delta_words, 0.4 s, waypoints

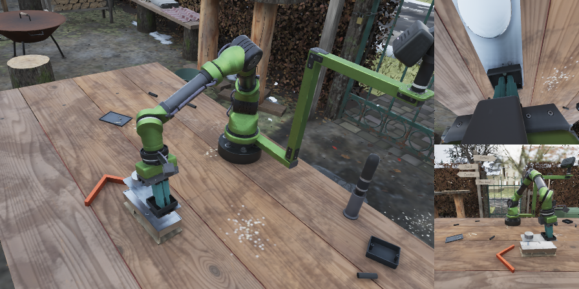R -97 641 657, 15 97 -17, 76 0 65, 6. Camera 756, 4 56 82, 100 -7 0

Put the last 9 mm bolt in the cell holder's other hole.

R down 3 open 15
